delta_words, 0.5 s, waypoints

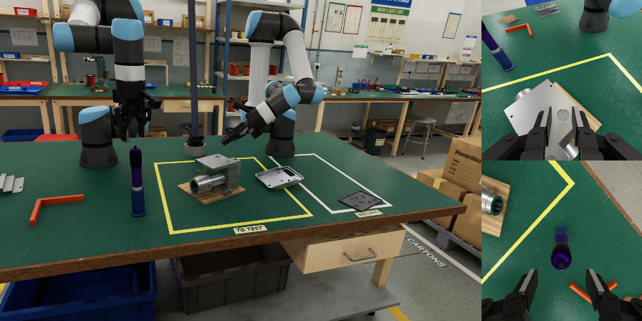R -287 281 889, 0 100 0, -45 0 -89, 58. L -25 360 1129, -78 62 -7, -2 8 100, 25. Camera 544, 2 36 93, 100 -7 0

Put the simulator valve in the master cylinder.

R right 0 L left 15 down 1 near 2 tipnear 13 cw 20 tipright 29 close 9
